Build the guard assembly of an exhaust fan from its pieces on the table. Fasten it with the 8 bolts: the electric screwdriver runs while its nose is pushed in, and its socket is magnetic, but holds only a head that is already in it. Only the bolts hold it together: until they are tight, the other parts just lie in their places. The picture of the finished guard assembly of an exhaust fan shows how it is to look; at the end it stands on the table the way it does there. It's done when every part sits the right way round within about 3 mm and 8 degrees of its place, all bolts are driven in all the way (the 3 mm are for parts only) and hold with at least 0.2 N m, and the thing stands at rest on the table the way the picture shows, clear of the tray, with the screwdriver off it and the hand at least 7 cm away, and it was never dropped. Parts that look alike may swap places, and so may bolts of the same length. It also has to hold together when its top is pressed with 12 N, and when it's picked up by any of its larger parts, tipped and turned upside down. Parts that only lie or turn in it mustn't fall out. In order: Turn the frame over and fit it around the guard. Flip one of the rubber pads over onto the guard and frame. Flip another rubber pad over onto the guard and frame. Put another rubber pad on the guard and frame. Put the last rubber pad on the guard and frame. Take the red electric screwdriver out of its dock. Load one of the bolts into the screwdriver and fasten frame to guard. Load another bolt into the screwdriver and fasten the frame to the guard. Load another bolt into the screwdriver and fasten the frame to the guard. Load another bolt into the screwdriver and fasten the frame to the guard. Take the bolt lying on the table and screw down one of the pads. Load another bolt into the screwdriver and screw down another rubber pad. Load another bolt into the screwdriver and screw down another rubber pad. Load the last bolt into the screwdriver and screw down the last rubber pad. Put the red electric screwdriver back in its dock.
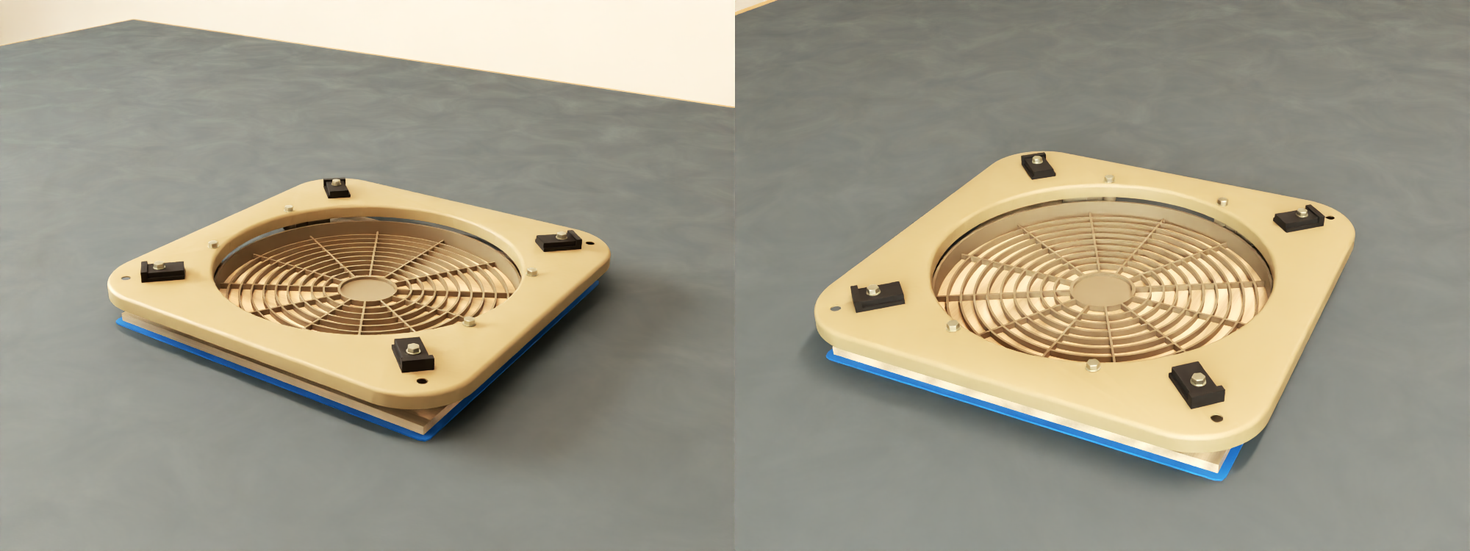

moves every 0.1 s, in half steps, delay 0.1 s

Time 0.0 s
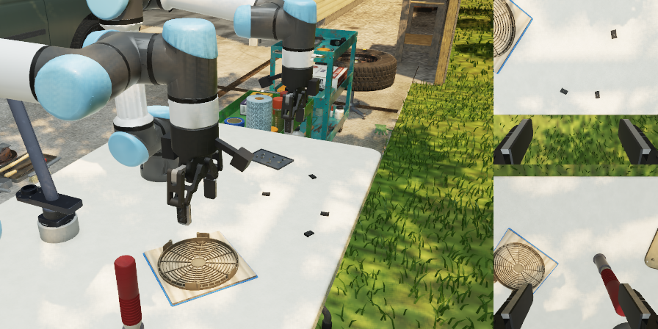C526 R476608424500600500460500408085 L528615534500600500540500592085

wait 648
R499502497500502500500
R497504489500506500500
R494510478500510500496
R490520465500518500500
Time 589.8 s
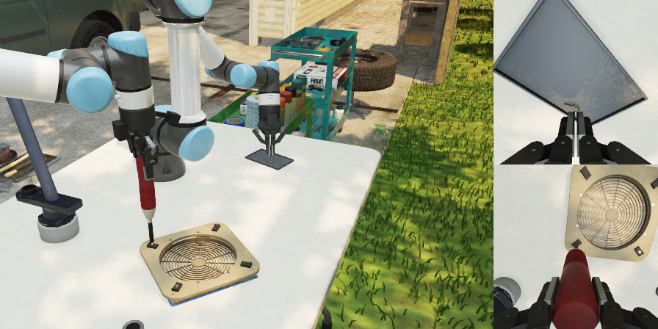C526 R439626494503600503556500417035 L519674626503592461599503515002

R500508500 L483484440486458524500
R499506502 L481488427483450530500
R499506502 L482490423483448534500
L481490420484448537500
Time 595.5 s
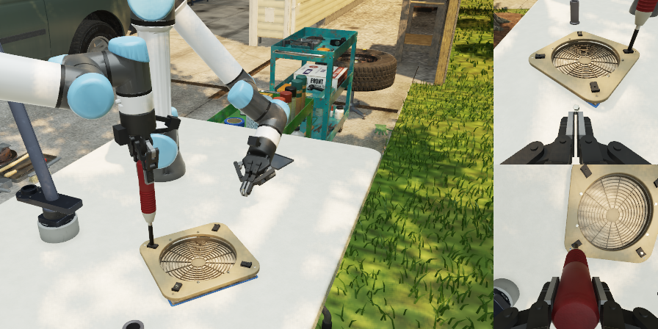C526 R439628494503600502557500417035 L497661535466550421408500539002

R500484500
R500474500
R505460503500504500500
R514456508500510500500
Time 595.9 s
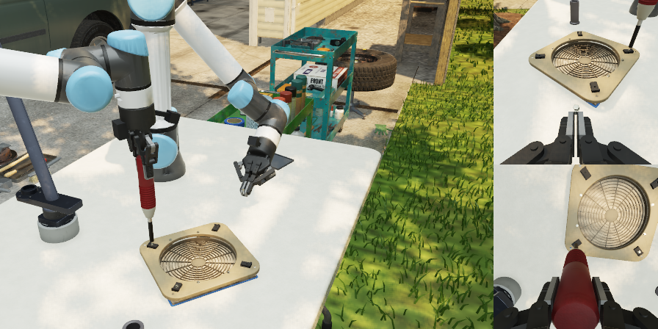C526 R440623495503600503555500417035 L497661535466550421408500539002

R532460520500524500500
R558468535500542500500
R576474545500556500500
R582474551500562500500
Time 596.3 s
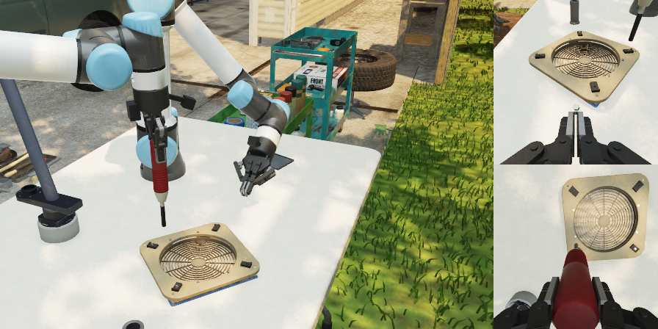C526 R451616502503600501528500404035 L497661535466551421408500539002

R584470554501564498500
R583470556501566498500
R581472555501564498500
R585472557501564498500
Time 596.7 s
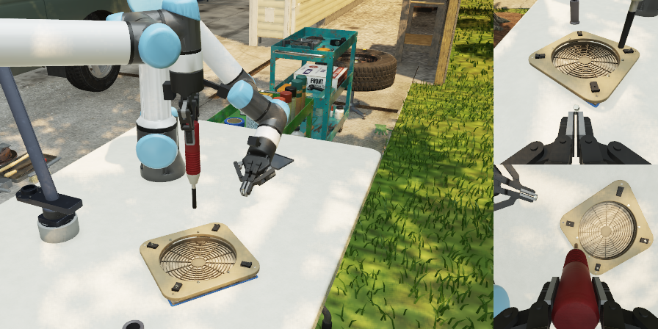C526 R469610514504600499479500402035 L497661535466551421408500539002

R586472555501566498500
R583472552501566498500
R577474546501560498500
R569476541501552498500
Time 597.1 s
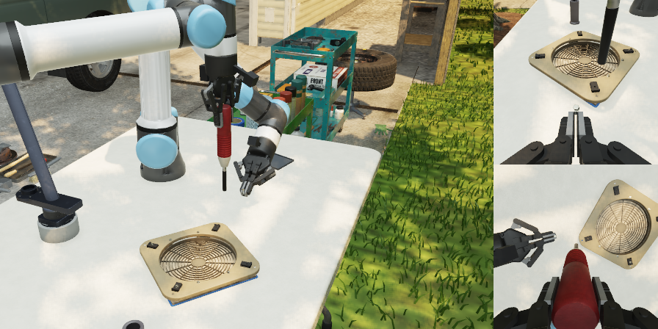C526 R488604526503600497436500423035 L497661535466551421408500539002

R553486532501540498500
R535502520500526500500
R517514510500514500500
R507520504
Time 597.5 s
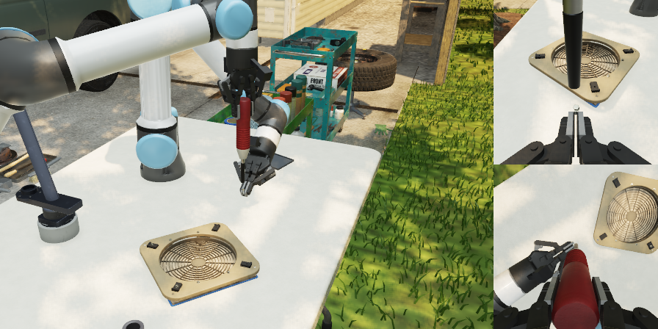C526 R496604530503600496420500440035 L497661535466550421408500539002

R502514501501502498500
hold
hold
hold
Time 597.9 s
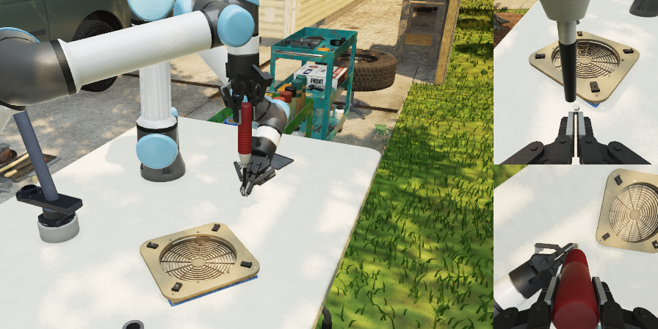C526 R496606531503600497420501440035 L497661535466550421408500539002

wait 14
R499500502
R498502503
R497504505
R495506504
R495504504
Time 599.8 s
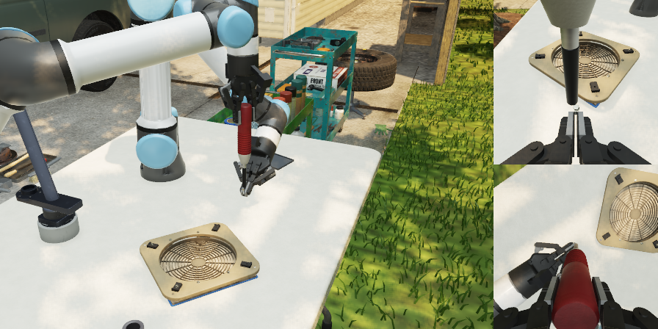C526 R496608531503600497420501440035 L497661535466550421408500539002

R498502503
hold
R500502500
hold
